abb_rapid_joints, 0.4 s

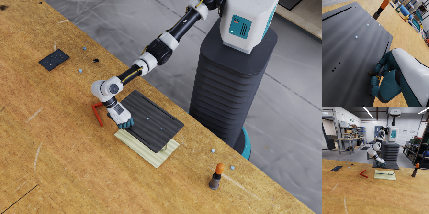R joints 52 18 43 50 -98 -90, 570 -302 171, 1 3 -100, 16 99 3, 4, tips 17 33 106, 18 61 108, 7 44 74, -10 40 66, -22 39 59. Torso joints 436. Base. Camera 1392 247 1703, -53 -24 -81, -47 88 5
MoveAbsJ [52.3,18.2,43.1,49.7,-97.9,-89.6], vmax, fine, tool0;
g_MoveTo 4.4;
Set_thumb [17.3,32.9,106.4];
Set_index [18.1,60.9,107.9];
Set_middle [6.5,43.6,73.8];
Set_ring [-9.8,40.2,66.1];
Set_little [-21.6,39.0,59.4];
Set_torso [435.5];
Set_base [0.0,0.0,0.0];

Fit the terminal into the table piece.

MoveAbsJ [52.3,18.2,42.9,49.7,-97.8,-89.8], vmax, fine, tool0;
g_MoveTo 0.4;
Set_thumb [17.3,36.9,106.4];
Set_index [18.4,52.4,107.9];
Set_middle [6.5,43.7,73.5];
Set_ring [-9.8,40.1,66.1];
Set_little [-21.4,38.8,58.8];
Set_base [0.0,-0.2,0.0];
